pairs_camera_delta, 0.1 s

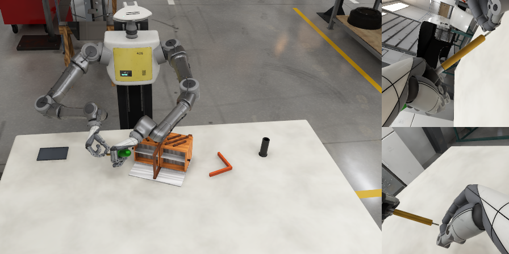R -405 131 1762, 69 72 -2, -67 62 -40, 0, tips 18 43 122, 19 59 123, 7 47 77, -11 44 69. L -323 185 1644, -8 99 -9, 87 11 47, 0, tips 23 -65 115, 22 -42 71, 6 -40 72, -11 -39 64. Base. Camera 1333, 5 -80 -60

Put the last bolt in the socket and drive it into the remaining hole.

R: position x=-7 y=-2 z=+6 rotation rx=+0.1 ry=-0.7 rz=+0.1 thumb thumb_x=-1 thumb_y=-4 thumb_z=+0 index index_x=-1 index_y=+4 index_z=+0 middle middle_x=+0 middle_y=+0 middle_z=+1 ring ring_x=+0 ring_y=+0 ring_z=+2 | L: position x=+10 y=-4 z=-9 rotation rx=-0.4 ry=+0.7 rz=-0.1 thumb thumb_x=+2 thumb_y=-6 thumb_z=-5 index index_x=+1 index_y=-8 index_z=-10 middle middle_x=+1 middle_y=-10 middle_z=-8 ring ring_x=-1 ring_y=-8 ring_z=-6 | base forward=+0 left=+0 turn_left=+0.0
